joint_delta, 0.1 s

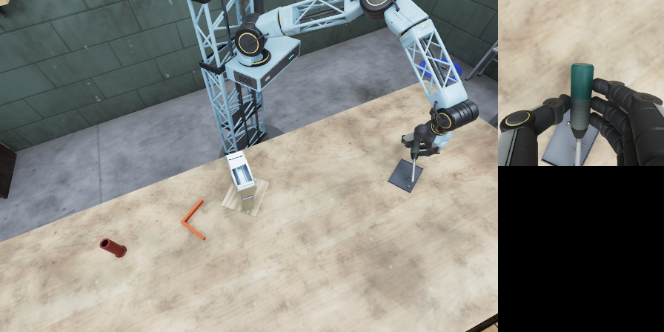R joints -22 67 -40 72 59 72 -53, 856 85 91, -11 30 -95, 93 37 1, 25, tips 0 -26 175, 30 23 178, 0 23 177, -30 23 178. Torso joints 528. Base. Camera 770 -830 970, -42 39 -82, 78 62 -10

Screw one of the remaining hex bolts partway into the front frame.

R502510505490498496502485t500523491i500487496m500488497r500487496 B500500500
